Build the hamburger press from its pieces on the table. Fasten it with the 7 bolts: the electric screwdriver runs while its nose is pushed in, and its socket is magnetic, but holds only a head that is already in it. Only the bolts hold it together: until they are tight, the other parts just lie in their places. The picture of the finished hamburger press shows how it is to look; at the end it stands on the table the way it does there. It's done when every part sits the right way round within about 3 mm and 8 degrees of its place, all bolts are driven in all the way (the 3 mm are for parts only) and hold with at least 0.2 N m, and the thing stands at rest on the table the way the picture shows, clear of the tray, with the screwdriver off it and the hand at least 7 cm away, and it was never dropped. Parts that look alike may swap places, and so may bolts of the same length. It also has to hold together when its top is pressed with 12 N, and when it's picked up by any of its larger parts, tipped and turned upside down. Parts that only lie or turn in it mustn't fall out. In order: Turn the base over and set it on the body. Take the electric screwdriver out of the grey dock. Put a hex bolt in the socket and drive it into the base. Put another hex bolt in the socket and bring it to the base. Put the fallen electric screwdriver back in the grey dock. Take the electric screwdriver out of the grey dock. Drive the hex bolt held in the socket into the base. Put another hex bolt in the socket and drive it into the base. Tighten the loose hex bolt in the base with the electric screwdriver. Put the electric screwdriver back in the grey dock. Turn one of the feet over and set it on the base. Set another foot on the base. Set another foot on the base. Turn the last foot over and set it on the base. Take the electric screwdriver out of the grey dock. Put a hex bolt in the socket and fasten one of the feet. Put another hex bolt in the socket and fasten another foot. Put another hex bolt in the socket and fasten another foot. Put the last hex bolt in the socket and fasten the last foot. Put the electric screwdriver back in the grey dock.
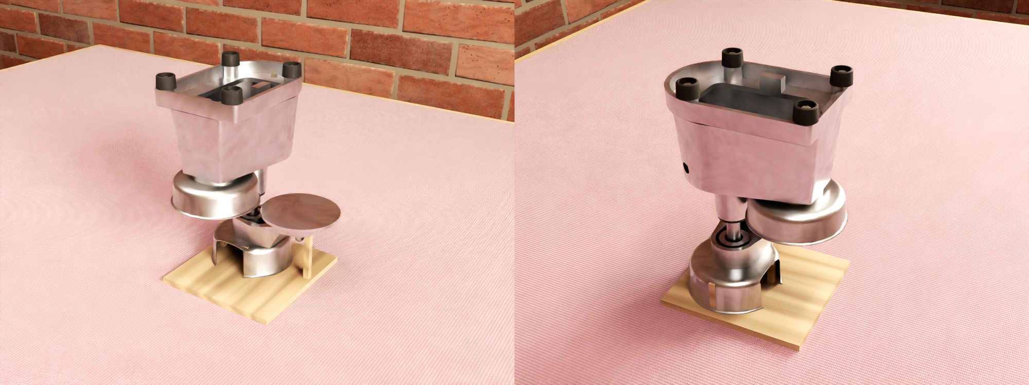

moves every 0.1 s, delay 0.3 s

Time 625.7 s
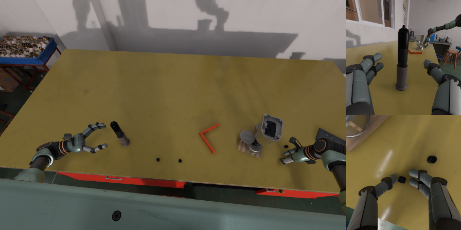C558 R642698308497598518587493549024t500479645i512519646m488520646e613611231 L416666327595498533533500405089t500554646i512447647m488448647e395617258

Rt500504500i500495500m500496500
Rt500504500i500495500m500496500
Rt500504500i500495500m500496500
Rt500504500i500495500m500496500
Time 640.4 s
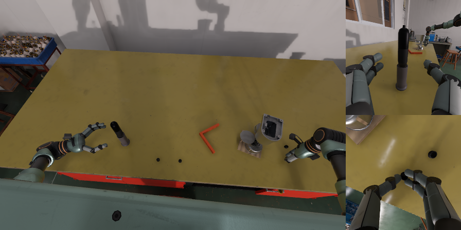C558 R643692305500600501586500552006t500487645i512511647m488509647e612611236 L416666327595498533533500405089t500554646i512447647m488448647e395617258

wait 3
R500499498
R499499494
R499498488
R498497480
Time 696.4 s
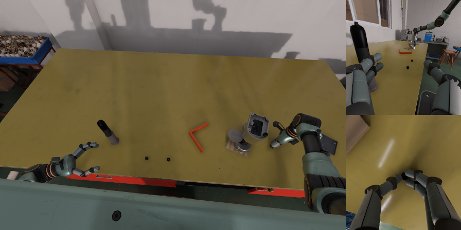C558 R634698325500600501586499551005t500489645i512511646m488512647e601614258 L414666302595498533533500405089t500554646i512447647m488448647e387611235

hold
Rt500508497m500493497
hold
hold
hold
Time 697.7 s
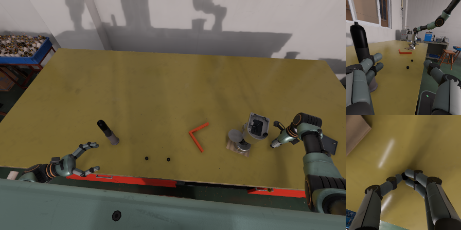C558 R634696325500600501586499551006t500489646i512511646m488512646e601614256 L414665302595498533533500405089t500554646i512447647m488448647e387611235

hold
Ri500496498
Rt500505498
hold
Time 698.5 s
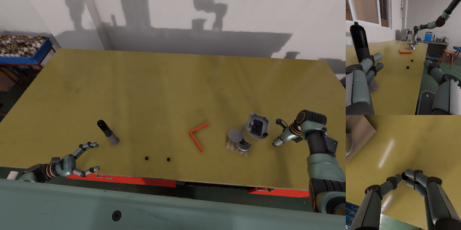C558 R634692325500600501586500551006t500489646i512512646m488512647e603614255 L414665302595498533533500405089t500554646i512447647m488448647e387611235

hold
hold
Ri500497499
hold
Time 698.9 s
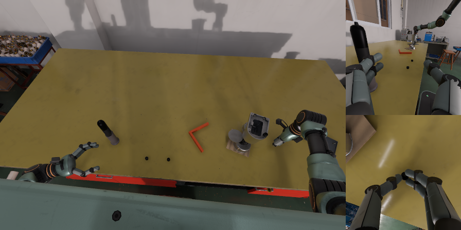C558 R634692325500600501586500551006t500489646i512512646m488512647e603614255 L414665302595498533533500405089t500554646i512447647m488448647e387611235

hold
R500499498
R499499493
R499498487
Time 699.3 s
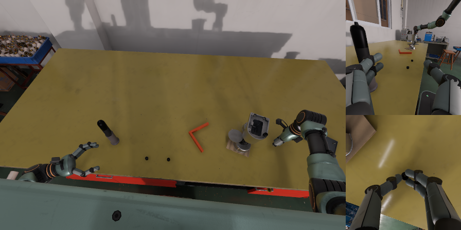C558 R634692325500600501586500551006t500489646i512512646m488512646e603614255 L414666302595498533533500405089t500554646i512447647m488448647e387611235

R498497476
R497496467
R496497457
R495496452
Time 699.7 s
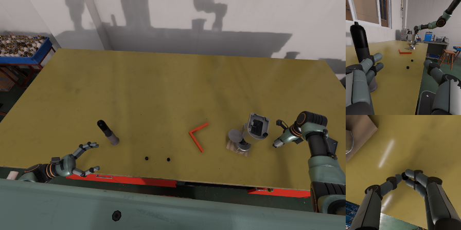C558 R634692322500600501586499551006t500489646i512512646m488512646e604615249 L414666302595498533533500405089t500554646i512447647m488448647e387611235

R494497450
R495497451
R495496453
R495496453
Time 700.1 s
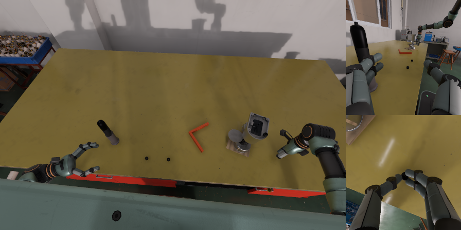C558 R632690304501600501586499551006t500489646i512512646m488512646e612611227 L414665302595498533533500405089t500554646i512447647m488448647e387611235

R495496458
R495497465
R497497475t500504498
R499498482
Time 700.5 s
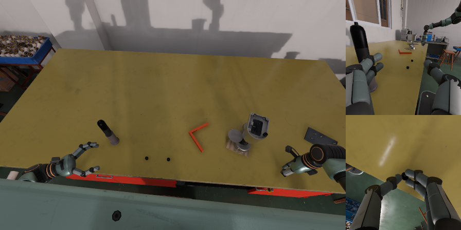C558 R629689285501600501586499551006t500489646i512512646m488512646e622597211 L414665302595498533533500405089t500554646i512447647m488448647e387612235

R500498491
hold
hold
hold
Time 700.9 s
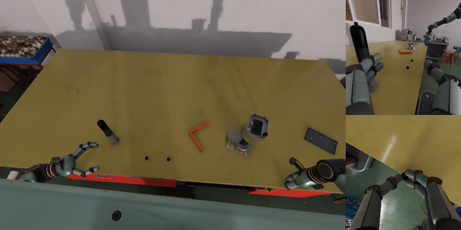C558 R628688275500600501586500551006t500489645i512512646m488512646e627587208 L414665302595498533533500405089t500554646i512447647m488448647e387612235

R500500499
Ri500496499 B500503500
B500512500
B500525500
B500540500
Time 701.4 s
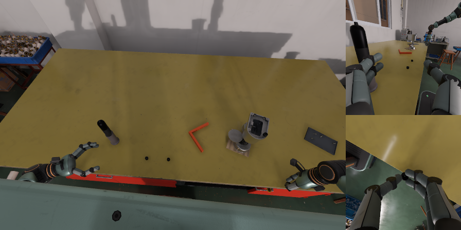C558 R628688275500600500586500551006t500489645i512512646m488512646e627587208 L414665302595498533533500405089t500554646i512447647m488448647e386611235

B500552500
B500559501
B500564501
B501563501
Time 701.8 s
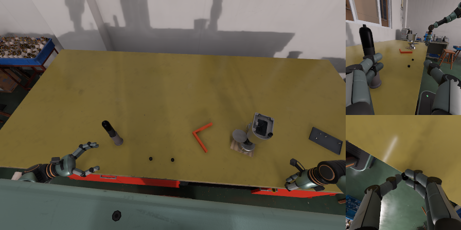C558 R627689276499600501586500551006t500489645i512511647m488512646e622587209 L412665302594499533533501406089t500554646i512447647m488448647e381612236

B501560500
B500553500
B500542500
B500530500
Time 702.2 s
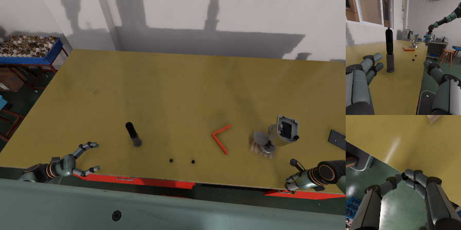C558 R629688275500600500586500551006t500489645i512511647m488512646e625587209 L414666302595498533533500405089t500554646i512447647m488448647e384611236

B500516500
hold
hold
R503501499
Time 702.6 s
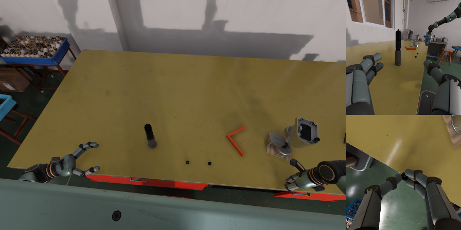C558 R629688275501600500586499551006t500489645i512511647m488512646e629587208 L415666302595498533533500405089t500554646i512447647m488448647e388611235

hold
hold
hold
hold
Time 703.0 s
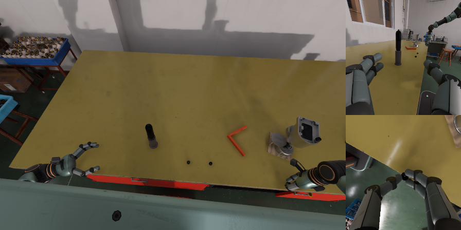C558 R628689275500600500586500551006t500489645i512511647m488512646e626587209 L413665302595498533533501405089t500554646i512447647m488448647e385611235

hold
hold
hold
hold
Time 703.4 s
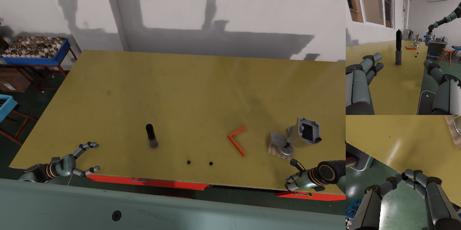C558 R628688275500600500586500551006t500489645i512511647m488512646e628587208 L414666302595498533533500405089t500554646i512447647m488448647e387611235

Rm500497499
Rt500504499
hold
hold
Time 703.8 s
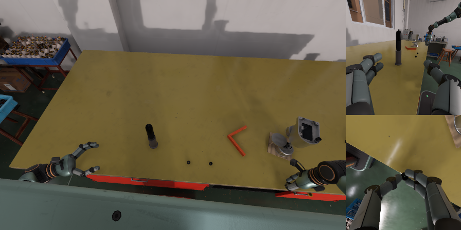C558 R628688275500600500586500551006t500489645i512511647m488512646e627587208 L414665302595498533533500405089t500554646i512447647m488448647e387611235

hold
hold
hold
hold
